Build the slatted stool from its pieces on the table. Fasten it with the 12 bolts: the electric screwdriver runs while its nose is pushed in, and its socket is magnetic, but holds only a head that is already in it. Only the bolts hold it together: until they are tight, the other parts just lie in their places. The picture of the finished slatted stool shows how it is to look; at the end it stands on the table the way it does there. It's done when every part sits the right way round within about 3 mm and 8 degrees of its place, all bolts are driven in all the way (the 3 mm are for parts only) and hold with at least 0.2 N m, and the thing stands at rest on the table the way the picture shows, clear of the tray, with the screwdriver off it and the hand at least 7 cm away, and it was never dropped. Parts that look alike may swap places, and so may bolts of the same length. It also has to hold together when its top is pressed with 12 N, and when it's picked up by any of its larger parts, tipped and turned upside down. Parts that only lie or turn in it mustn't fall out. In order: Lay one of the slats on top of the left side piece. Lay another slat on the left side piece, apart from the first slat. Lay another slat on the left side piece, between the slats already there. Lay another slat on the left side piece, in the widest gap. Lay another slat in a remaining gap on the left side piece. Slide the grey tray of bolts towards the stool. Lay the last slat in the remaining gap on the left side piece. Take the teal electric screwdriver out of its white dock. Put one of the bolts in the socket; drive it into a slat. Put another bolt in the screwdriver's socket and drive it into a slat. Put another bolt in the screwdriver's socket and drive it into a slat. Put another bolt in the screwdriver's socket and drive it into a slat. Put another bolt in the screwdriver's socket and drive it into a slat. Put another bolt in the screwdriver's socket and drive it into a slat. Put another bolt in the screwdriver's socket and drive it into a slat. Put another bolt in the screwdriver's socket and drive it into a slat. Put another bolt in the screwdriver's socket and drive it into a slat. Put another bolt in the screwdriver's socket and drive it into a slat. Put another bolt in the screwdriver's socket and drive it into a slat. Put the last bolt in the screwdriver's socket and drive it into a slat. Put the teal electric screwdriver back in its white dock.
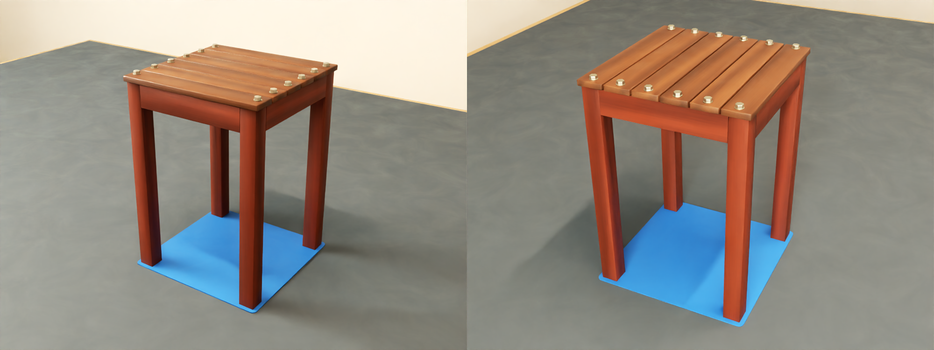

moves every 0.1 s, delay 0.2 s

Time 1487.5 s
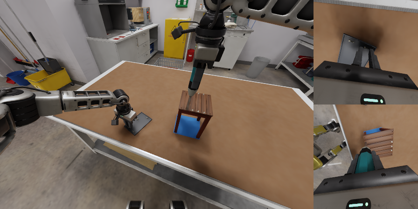C544 R533550329500600501527499596034e594508293 L459630341500600500412500548019e409547297 E500544

hold
L500501500
L500501500500500500497
hold
L500500500500500500497
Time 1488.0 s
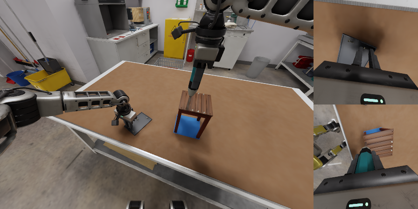C544 R533550329500600501527499596034e594508293 L459631341500600500412500548016e409547297 E500544

L500500500
hold
L500501501
hold
L502501502
L503501503
L503501504
L503500505
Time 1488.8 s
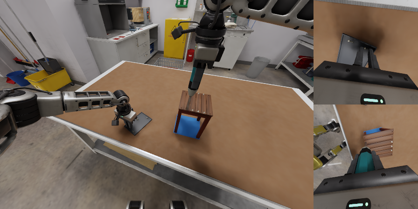C544 R533550329500600501527499596034e594508293 L459631341500600500412500548015e410547297 E500544

L503500505
L502501505
L501501504
L501500503500500500505
L501499502
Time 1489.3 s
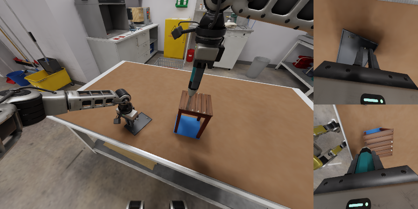C544 R533550329500600501527499596034e594508293 L460631344500600500412500548015e412548298 E500544

L500497502500500500503
L499493502
L499489502
L499487501
L500487500
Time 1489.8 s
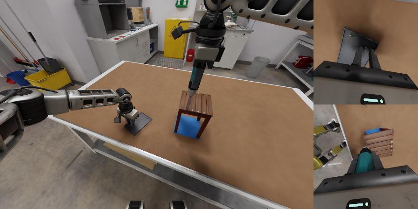C544 R533550329500600501527499596034e594508293 L461629344500600500412500548021e412547298 E500544

L500488501
L500492500
L500496500
hold
hold
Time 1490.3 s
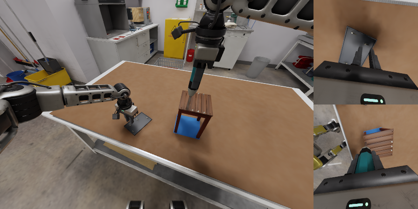C544 R533550329500600501527499596034e594508293 L461624344500600500412500548021e411544298 E500544

hold
hold
hold
hold
hold
L500500500
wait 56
L501500498500501500500
L504500495500502500500
L507501489500504500500
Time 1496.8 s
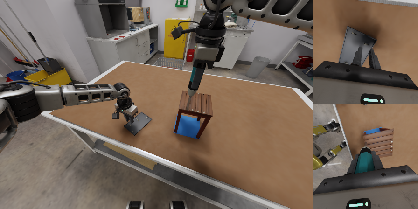C544 R533550329500600501527499596034e594508293 L461623343500600500413500549021e411544298 E500544

L511501483500506500500
L512501480500507500500
L512501481500507500500
L509501485500505500500
L505500492499503500500
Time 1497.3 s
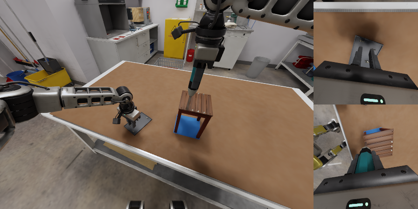C544 R533550329500600501527499596034e594508293 L466624335500600500418500557021e410544298 E500544

hold
hold
hold
hold
hold
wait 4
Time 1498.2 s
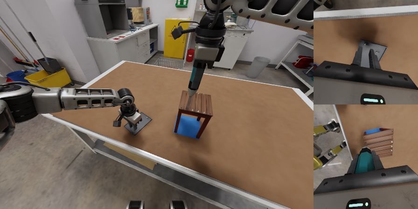C544 R533550329500600501527499596034e594508293 L467624333500600499420500560021e410544298 E500544

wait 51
L500501500500500500503
hold
L500502500500501500496
L500503500
L500505500500502500500
L500507500500503500500
L500508500500503500500
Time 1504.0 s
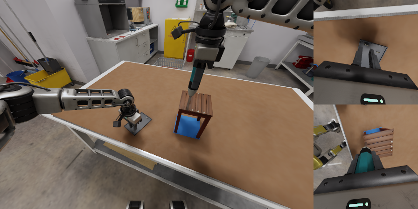C544 R533550329500600501527499596034e594508293 L467625333500600500420500560020e410545298 E500544

L500507500500503500500
L500507500
L500506500500502500500
L500504500
hold
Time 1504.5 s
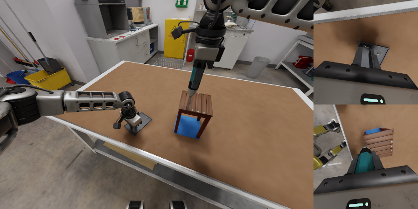C544 R533550329500600501527499596034e594508293 L467629333500600500424500565020e411546298 E500544

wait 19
L500501501
hold
L501502500
L501502500
L500503500
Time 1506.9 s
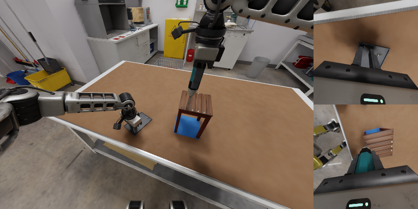C544 R533550329500600501527499596034e594508293 L467629333500600500424500565020e411547298 E500544

L499503500
L499503500
L500503501
hold
L500502500
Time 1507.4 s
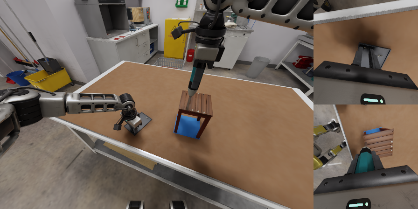C544 R533550329500600501527499596034e594508293 L467631333500600500424500565020e411547298 E500544

L500501500500500500497
hold
L500500500500500500497
hold
L500500501500500500497
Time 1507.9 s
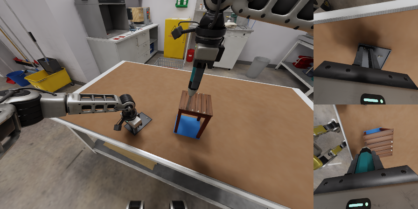C544 R533550329500600501527499596034e594508293 L467631333500600500424500565015e411548298 E500544

hold
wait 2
L501500501
L502501502
L503501503
L503500503
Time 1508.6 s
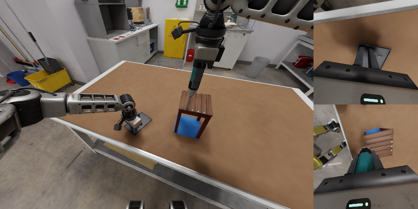C544 R533550329500600501527499596034e594508293 L468631334500600500424500565015e412548298 E500544

L503500504
L504500505
L504500505
hold
L501500502500500500505
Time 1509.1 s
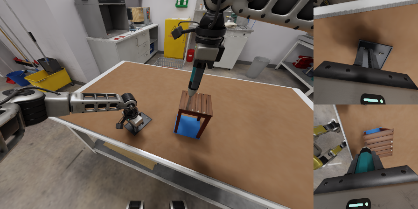C544 R533550329500600501527499596034e594508293 L469631335500600500424500565015e414548299 E500544

hold
L500498501
L500495500
L500491500
L500489500
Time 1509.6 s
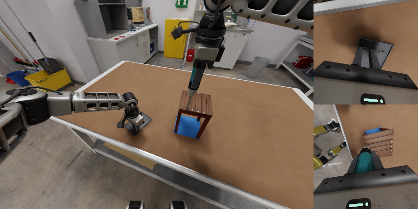C544 R533550329500600501527499596034e594508293 L470630336500600500424500565020e414547299 E500544

L501488501
L501489501
L500491500
L499495500
hold
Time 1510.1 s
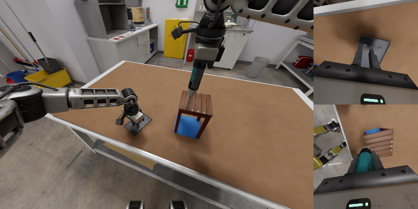C544 R533550329500600501527499596034e594508293 L470625336500600500424500565020e413545299 E500544

hold
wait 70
L500500500500499500500
L500500500500497500500
L500499500500493500500
L500499500500489500500
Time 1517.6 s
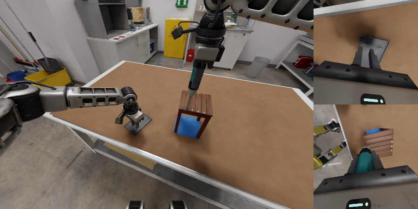C544 R533550329500600501527499596034e594508293 L470624336500600500423500564020e413544299 E500544

L499499500500485500503
L498500500500483500500
L498499500500482500494e499497501
L499499500500481500500
L499499500500480500493
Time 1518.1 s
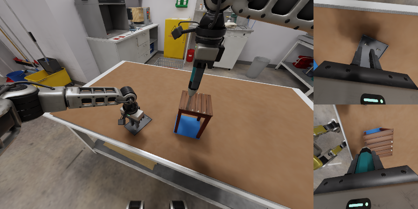C544 R533550329500600501527499596034e594508293 L469623336500600500410500544023e412544299 E500544

L499499500499481500500
L499499500500481500500
L499500500500481500500
L499500500500481500497
L499499500500481500500
